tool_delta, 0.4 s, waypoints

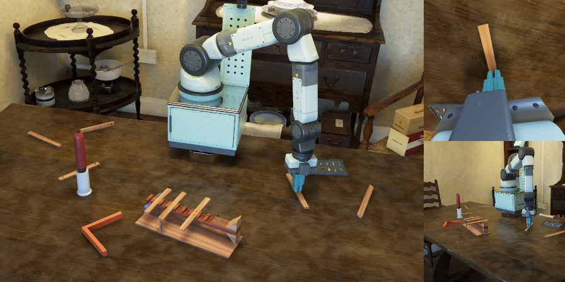R 328 1048 1467, 0 100 0, -98 0 -19, 4. Camera 1072, 2 51 86, 100 -4 0

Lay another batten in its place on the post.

R500500495501500500531
